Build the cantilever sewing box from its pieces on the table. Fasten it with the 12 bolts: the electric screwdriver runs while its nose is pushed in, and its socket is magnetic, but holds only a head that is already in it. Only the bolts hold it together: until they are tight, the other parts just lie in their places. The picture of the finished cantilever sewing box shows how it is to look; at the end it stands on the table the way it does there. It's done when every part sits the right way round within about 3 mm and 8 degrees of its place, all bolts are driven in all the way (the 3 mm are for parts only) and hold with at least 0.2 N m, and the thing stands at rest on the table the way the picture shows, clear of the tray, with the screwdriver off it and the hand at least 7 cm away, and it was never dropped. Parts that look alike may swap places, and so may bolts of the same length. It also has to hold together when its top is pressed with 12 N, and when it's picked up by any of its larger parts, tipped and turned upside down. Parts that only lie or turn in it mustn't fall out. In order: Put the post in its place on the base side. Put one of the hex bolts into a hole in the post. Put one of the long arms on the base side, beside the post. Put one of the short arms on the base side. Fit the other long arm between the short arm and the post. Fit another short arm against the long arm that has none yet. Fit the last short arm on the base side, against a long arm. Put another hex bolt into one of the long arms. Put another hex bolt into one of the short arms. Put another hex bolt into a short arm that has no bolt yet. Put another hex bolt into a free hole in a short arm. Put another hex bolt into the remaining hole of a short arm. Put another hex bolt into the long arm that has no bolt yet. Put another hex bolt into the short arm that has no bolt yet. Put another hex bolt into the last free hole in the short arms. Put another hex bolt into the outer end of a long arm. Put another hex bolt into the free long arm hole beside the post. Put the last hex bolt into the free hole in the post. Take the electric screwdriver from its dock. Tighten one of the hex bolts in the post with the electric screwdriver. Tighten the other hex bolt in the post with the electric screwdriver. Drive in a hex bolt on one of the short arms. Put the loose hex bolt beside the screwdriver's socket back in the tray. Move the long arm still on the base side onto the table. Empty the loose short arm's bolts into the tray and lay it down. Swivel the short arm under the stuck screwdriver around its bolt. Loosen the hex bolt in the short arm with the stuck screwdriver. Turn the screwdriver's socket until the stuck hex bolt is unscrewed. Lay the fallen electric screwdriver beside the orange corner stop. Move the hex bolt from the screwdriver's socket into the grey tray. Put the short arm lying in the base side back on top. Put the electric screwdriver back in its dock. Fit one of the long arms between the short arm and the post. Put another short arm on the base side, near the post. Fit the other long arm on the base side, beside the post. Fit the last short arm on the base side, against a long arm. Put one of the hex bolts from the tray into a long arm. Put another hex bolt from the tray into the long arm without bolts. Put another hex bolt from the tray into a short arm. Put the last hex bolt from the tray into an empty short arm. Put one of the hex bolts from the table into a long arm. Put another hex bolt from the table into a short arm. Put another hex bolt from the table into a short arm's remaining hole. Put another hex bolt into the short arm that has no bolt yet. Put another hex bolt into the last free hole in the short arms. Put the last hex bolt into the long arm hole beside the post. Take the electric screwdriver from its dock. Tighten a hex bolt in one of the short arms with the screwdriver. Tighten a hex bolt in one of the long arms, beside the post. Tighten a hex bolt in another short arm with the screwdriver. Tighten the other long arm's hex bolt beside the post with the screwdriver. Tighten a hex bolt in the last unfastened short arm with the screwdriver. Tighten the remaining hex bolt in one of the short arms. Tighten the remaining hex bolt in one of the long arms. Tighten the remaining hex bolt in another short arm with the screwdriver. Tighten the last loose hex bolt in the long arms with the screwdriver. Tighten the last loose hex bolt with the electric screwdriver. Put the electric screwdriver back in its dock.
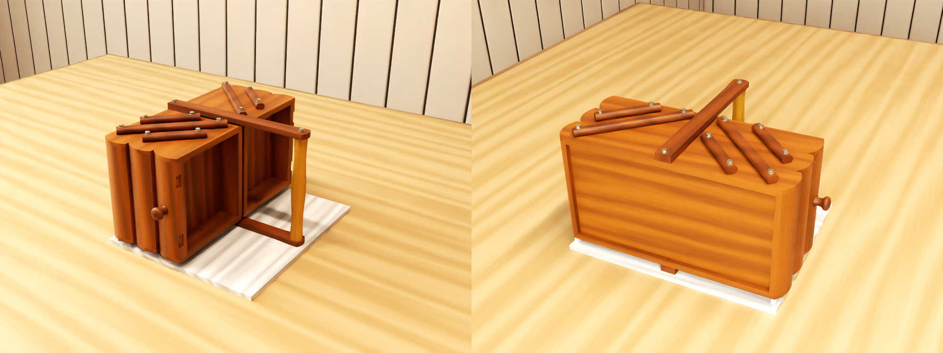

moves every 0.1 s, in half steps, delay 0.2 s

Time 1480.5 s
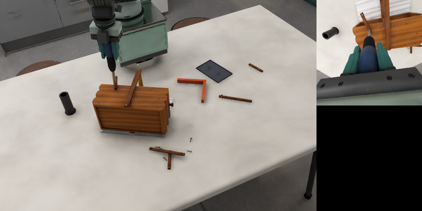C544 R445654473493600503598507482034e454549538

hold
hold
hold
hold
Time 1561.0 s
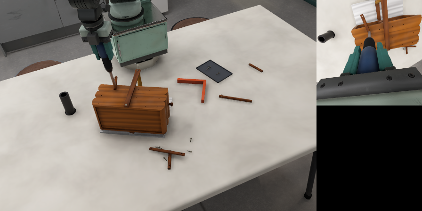C544 R441654472506600507598495482034e450550535

hold
hold
hold
hold
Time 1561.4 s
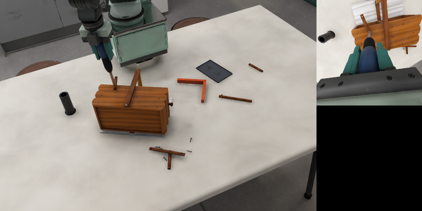C544 R441654472506600507598495482034e450550535

hold
hold
hold
R499516501507498510500
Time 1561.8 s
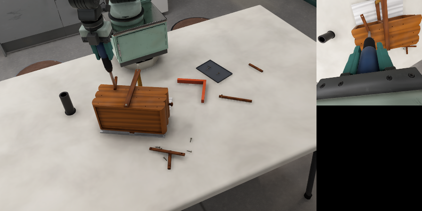C544 R441654472506600507598495482034e450550535

hold
hold
hold
hold
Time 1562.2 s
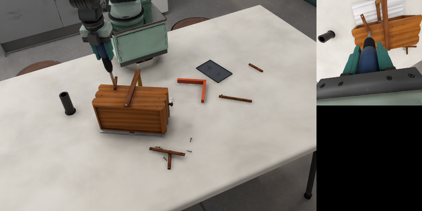C544 R441654472506600507598496482034e451550535

hold
hold
hold
hold
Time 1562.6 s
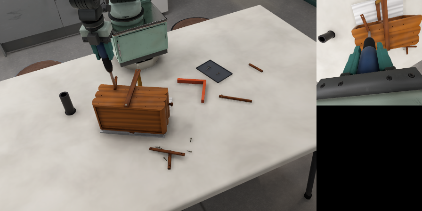C544 R441654472506600507598496482034e451550535

hold
hold
hold
hold
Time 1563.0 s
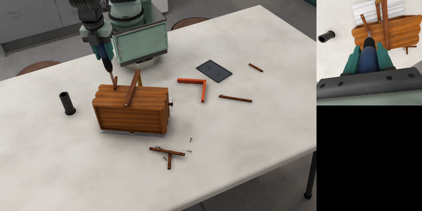C544 R441654472506600507598496482034e451550535

hold
R499516501
R499516501507500510500
hold
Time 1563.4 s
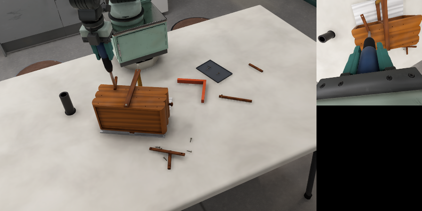C544 R441654472506600507598496482034e451550535

hold
hold
hold
hold
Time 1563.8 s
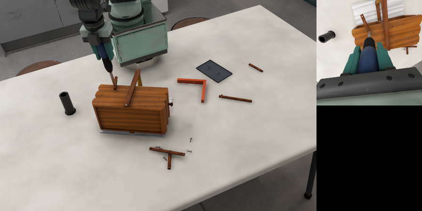C544 R441654472506600508598496482034e451550534

hold
hold
hold
hold
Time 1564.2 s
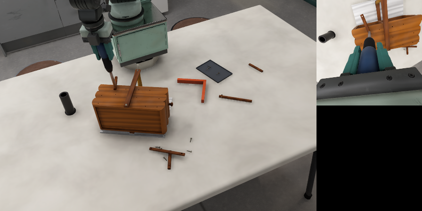C544 R441654472505600508598496482034e451550534

hold
hold
hold
hold
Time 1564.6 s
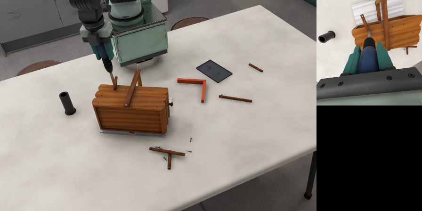C544 R441654472505600508598496482034e451550534

hold
hold
R499516501
hold
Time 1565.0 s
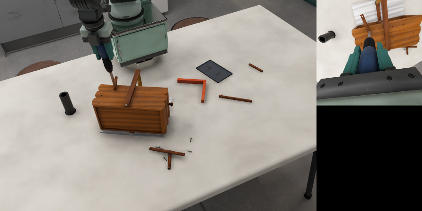C544 R441654472505600508598496482034e451550534

hold
R499516501505498511500
hold
hold
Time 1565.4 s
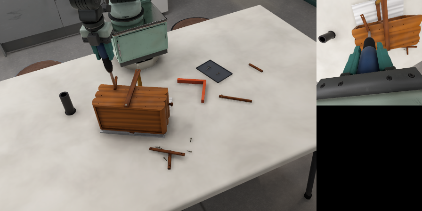C544 R441654472505600508598496482034e451550534

hold
hold
hold
hold
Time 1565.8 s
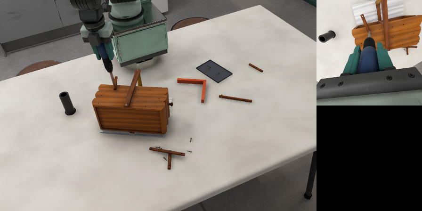C544 R442654472505600508598497483034e451550534

hold
hold
hold
hold
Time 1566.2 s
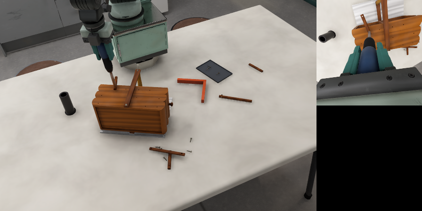C544 R442654472505600508598497483034e451550534

hold
hold
hold
hold
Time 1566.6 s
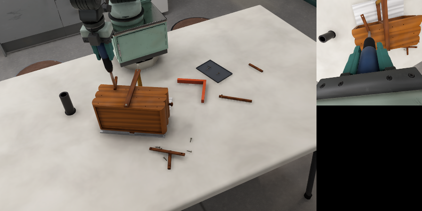C544 R442654472505600508598497483034e451550534

hold
R497518503
R499518501
hold
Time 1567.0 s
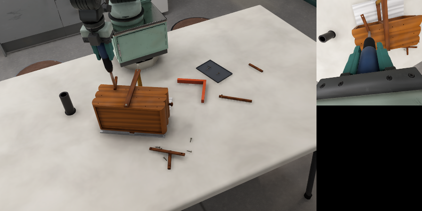C544 R442654472505600508598497483034e451550534

hold
R499518501504500510500
hold
hold
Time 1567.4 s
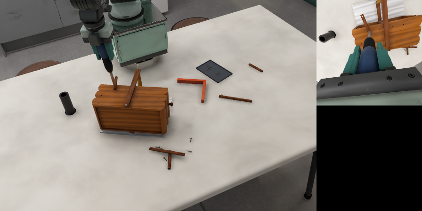C544 R442654472505600508598497483034e451550534

hold
hold
hold
hold
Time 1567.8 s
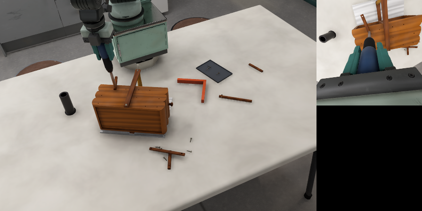C544 R442654472504600508598497482034e451550534

hold
hold
hold
hold
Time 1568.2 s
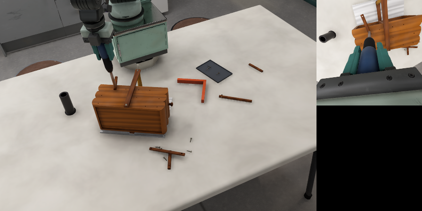C544 R442654472504600509598497482034e451550534

hold
hold
hold
R499518501502498511500
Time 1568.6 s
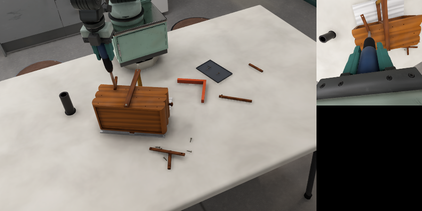C544 R442654472504600509598497482034e451551534

hold
hold
R497518500504500510500
hold
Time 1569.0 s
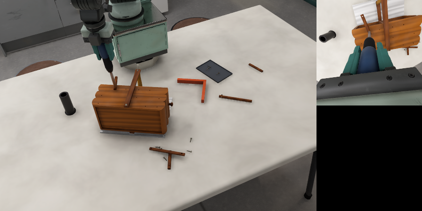C544 R442654472504600509598498483034e451550534

R499518501502500511500
hold
hold
hold
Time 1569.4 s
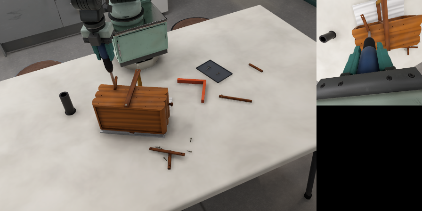C544 R442654472504600509598498482034e451550534

hold
R499518501502498511500
hold
hold
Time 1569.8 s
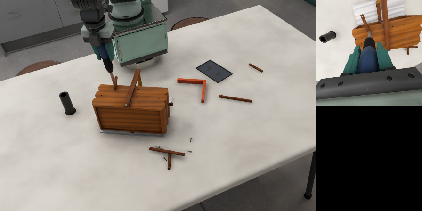C544 R442654472503600509598498482034e451550534

hold
hold
R497518500502500511500
hold
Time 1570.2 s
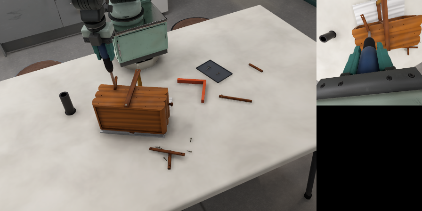C544 R442654472503600509598498482034e451551534

hold
hold
hold
hold
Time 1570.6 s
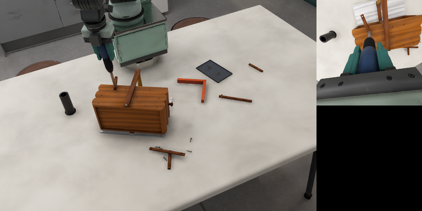C544 R442654472503600509598498482034e452551534

hold
hold
hold
hold
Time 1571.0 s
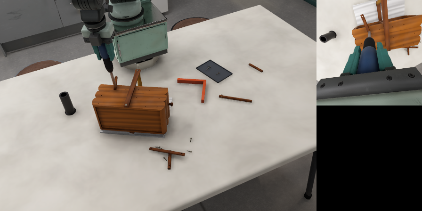C544 R442654472503600509598498482034e452551534

hold
R497518500
hold
R499518501501498513500
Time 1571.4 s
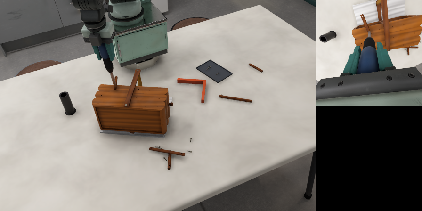C544 R442654472503600509598498482034e452551534

hold
hold
hold
hold
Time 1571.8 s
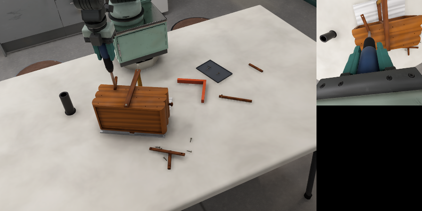C544 R442654472502600509598499483034e452550534

hold
hold
hold
hold
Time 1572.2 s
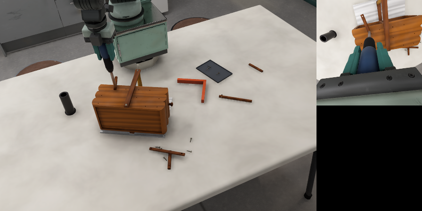C544 R442654472502600509598499483034e452551534

R497518500501500513500
hold
hold
hold
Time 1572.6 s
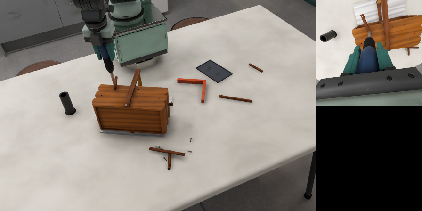C544 R442654472502600509598500482034e452551534

hold
hold
hold
hold
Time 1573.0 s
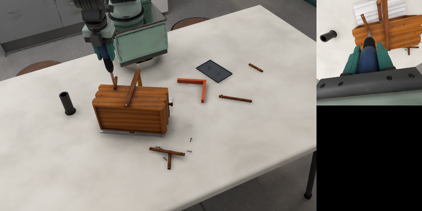C544 R442654472502600509598500482034e452551534

hold
hold
R499518501
hold
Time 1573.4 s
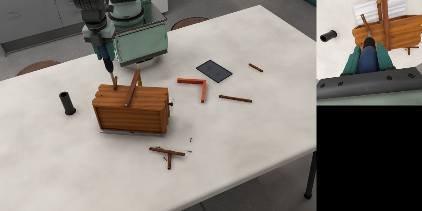C544 R442654471502600509598500482034e452551534

hold
hold
hold
hold
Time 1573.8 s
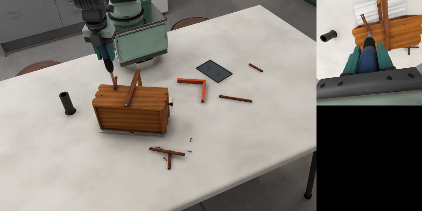C544 R443654471501600509598500482034e452551534

hold
hold
hold
hold
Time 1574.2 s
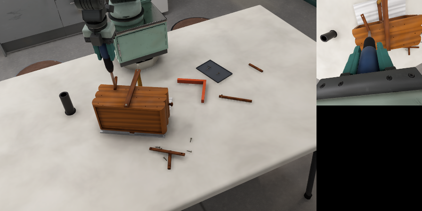C544 R443654471501600509598500482034e452551534

hold
hold
hold
hold
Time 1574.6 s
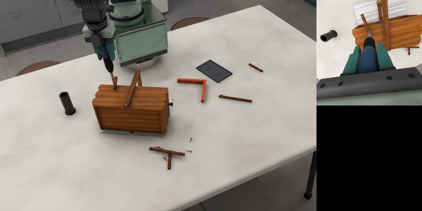C544 R443654471501600509598500482034e452551534

hold
hold
hold
hold
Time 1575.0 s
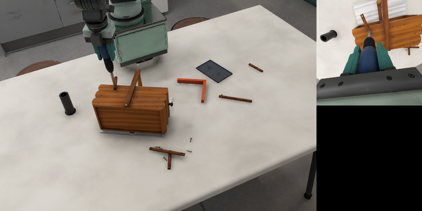C544 R443654471501600509598500482034e452551534

hold
hold
hold
hold
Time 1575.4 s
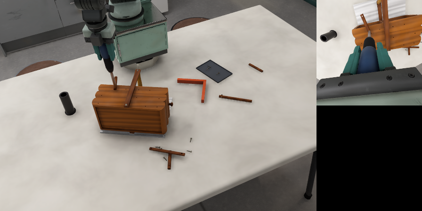C544 R443654471501600509598500482034e452551534

R499518501501500513500
hold
hold
hold
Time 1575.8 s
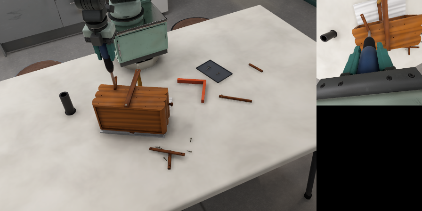C544 R443654471501600509598501482034e452551534

hold
hold
hold
hold
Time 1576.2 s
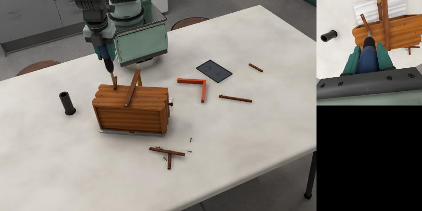C544 R443654471501600509598501482034e452551534

hold
R497518503
hold
hold
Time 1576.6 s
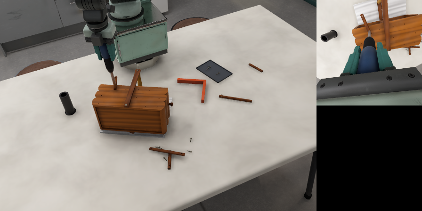C544 R443654471500600509598501482034e452551534

hold
R497518503500498511500
hold
hold
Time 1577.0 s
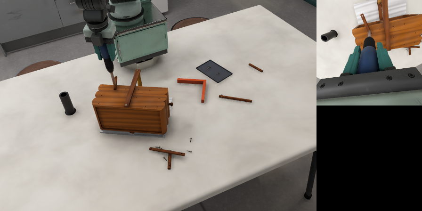C544 R443654471500600509598502482034e453551534

hold
hold
hold
hold
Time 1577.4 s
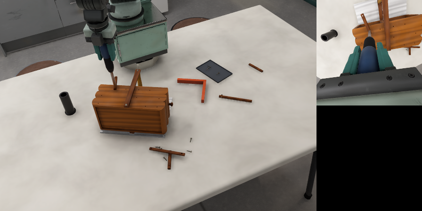C544 R443654471500600508598502482034e453550534

hold
hold
R499518501
hold
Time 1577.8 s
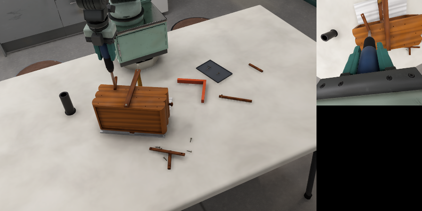C544 R443654471500600508598502482034e453550534

hold
hold
R497520503
R497518503
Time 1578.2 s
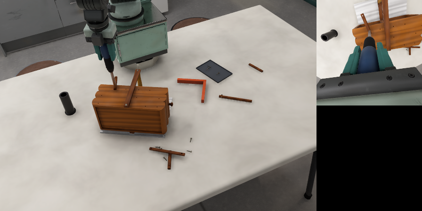C544 R443654471500600508598502482034e453550534

hold
hold
hold
R499518501500500511500
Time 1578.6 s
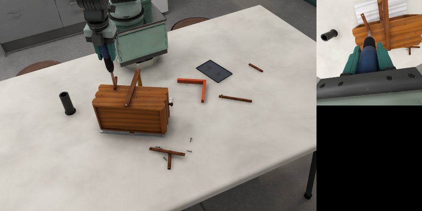C544 R443654471500600508598502483034e453550534

hold
R497518503
hold
hold
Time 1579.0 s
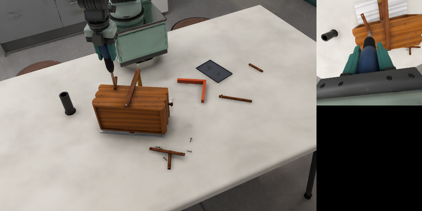C544 R443654471499600508598502482034e453550534

hold
hold
hold
hold
